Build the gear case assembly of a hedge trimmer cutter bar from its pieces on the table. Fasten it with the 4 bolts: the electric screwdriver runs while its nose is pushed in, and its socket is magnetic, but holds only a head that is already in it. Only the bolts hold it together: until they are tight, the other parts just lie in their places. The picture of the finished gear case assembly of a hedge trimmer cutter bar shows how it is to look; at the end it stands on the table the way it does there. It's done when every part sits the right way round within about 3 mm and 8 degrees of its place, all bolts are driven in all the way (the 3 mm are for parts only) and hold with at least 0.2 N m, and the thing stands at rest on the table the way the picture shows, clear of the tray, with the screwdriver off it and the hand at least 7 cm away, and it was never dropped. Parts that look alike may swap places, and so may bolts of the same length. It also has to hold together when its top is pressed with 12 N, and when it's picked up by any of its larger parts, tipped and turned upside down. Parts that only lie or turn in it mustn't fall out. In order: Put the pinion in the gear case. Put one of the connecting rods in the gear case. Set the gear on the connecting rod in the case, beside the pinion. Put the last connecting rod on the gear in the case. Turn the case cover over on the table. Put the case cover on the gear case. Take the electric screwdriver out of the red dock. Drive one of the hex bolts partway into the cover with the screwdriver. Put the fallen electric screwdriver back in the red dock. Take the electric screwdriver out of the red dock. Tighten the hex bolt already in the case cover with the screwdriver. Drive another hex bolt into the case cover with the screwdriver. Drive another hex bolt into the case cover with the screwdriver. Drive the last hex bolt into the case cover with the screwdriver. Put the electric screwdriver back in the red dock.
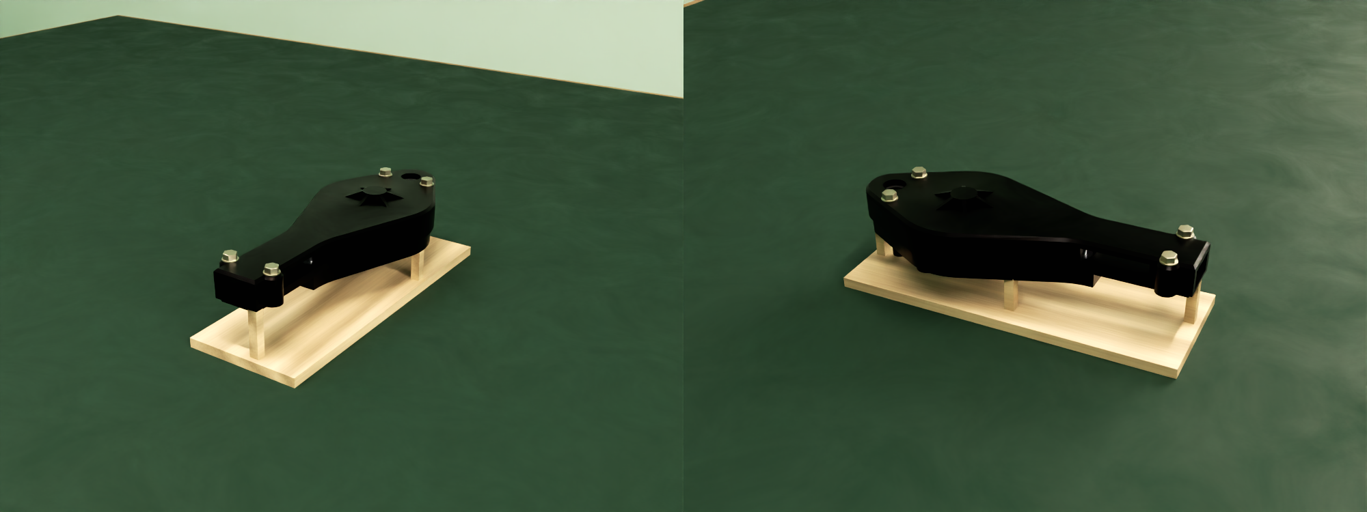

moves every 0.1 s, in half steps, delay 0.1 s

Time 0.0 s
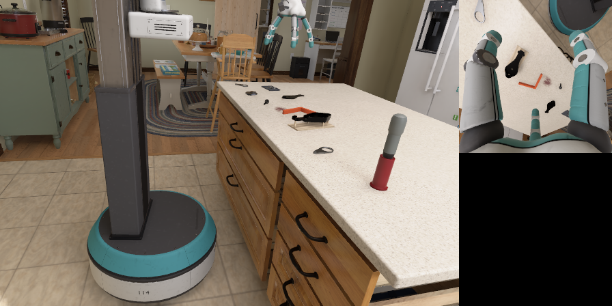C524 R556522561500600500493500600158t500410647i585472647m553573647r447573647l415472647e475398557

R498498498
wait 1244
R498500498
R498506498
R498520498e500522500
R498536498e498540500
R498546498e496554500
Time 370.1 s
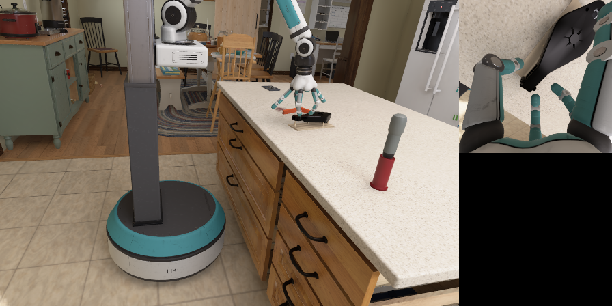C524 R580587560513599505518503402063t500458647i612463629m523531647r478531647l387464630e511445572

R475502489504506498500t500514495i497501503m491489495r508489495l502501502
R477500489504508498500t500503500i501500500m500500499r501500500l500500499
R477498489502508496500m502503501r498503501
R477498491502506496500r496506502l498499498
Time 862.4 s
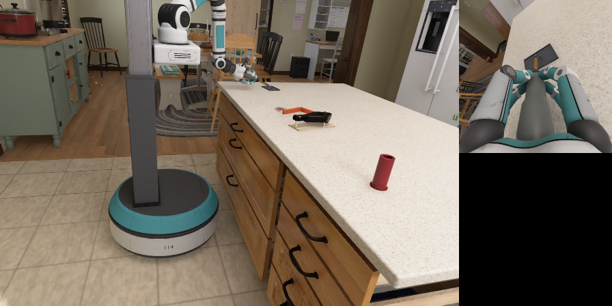C524 R542590730586537536468593480024t500480646i520494645m512517646r489516646l482495645e478466691

Rt501526483
Rt501526483
Rt501526483
Rt501526483
Rt501526483
Rt501526483
Rt501526483
Rt501526483
Rt501526483
Rt501526483
Rt501526483
Rt501526483
Rt501526483
Rt501526483
Rt501526483
Rt501526483
Rt501526483
Rt501526483
Rt501526483
Rt501526483
Rt501526483
Rt501526483
Rt501526483
Rt501526483
Rt501526483
Rt502526484
Rt502526484
Rt502526484
Rt502526483
Rt502526483
Rt502526483i461517463l534510472
Rt502526483
Rt502526483
Rt502526483i461517462
Rt502526483
Rt502526483
Rt502526483i461517463
Rt502526483
Rt502526483
Rt502526483
Rt502526483
Rt502526483
Rt502526483
R502502502500500502500t502526483
R508506506t502526483
R513508509502502502500t502526483i461517462
R513510509504504502500t502526483l534510473
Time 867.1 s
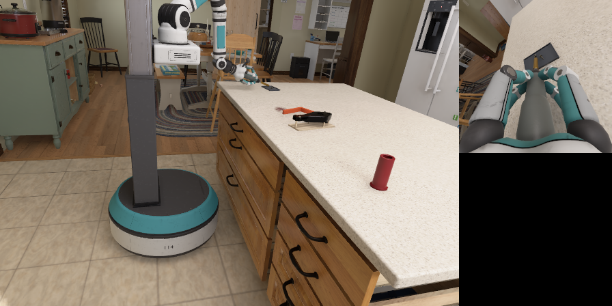C524 R544591732586538535467592481024t500480646i520494645m512517646r489516646l482495645e479468691

R512506507t502526483
R510500503t502526483i461517463
R504496502t502526483
Rt502526483
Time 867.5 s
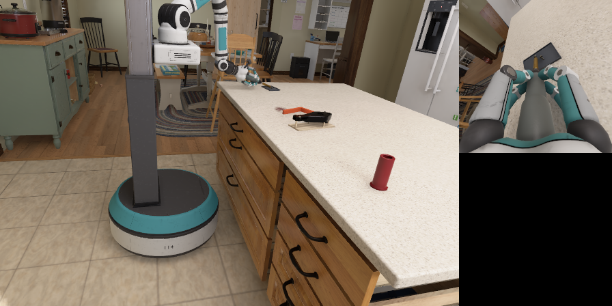C524 R546593734586538535466593483024t500480646i520494645m512517646r489516646l482495645e480470692

Rt502526483
Rt502526483
Rt502526483
Rt502526483r526467463
Rt502526483
R502496498t502526483i461517462
R504496500t502526483
R506496500t502526483
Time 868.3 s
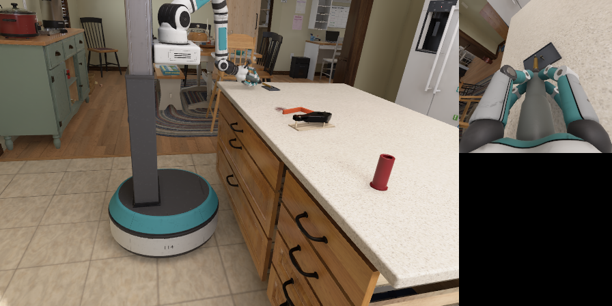C524 R546593734586538535466592483024t500480646i520494645m512517646r489516646l482495645e480470691

R508496500t502526483
R508496500t502526483
R508496502t502526483
R506496502t502526483
